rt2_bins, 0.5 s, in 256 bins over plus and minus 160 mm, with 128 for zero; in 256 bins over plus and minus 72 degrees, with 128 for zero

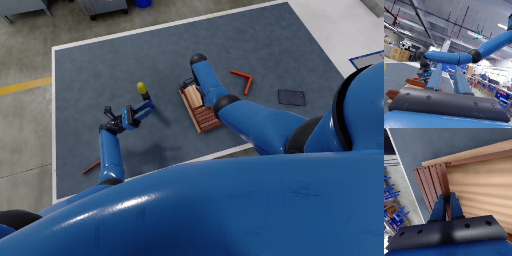R 507 -217 65, -48 -7 -87, 87 11 -49, 15. L 468 57 238, 7 -92 40, -98 0 17, 30. Base. Camera 84 -16 880, 35 -10 -93, -28 -96 0

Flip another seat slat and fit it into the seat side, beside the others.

0 128 128 128 128 128 128 173 128 128 128 128 128 128 173 128 128 128
